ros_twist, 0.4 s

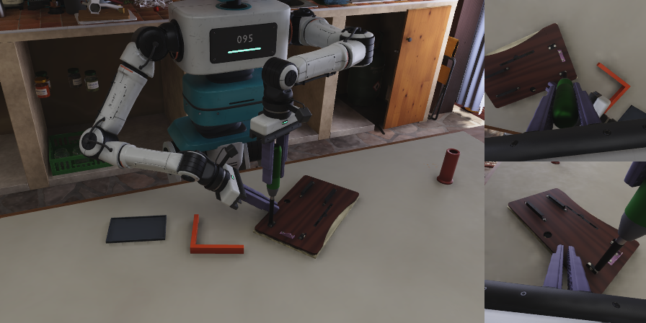R 413 -31 32, 21 79 -57, 97 -26 0, 8. L 464 -64 175, 0 0 -100, 34 -94 0, 32. Base. Camera 1269 -531 774, -77 37 -52, 42 91 2

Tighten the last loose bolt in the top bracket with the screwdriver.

right_twist: {linear: {x: 0.000, y: 0.000, z: 0.000}, angular: {x: 0.00, y: 0.00, z: 0.00}}
right_gripper: {position: 0.009}
left_twist: {linear: {x: -0.017, y: 0.026, z: 0.008}, angular: {x: 0.00, y: 0.00, z: 0.00}}
left_gripper: {position: 0.000}
cmd_vel: {linear: {x: 0.000, y: 0.000}, angular: {z: 0.000}}
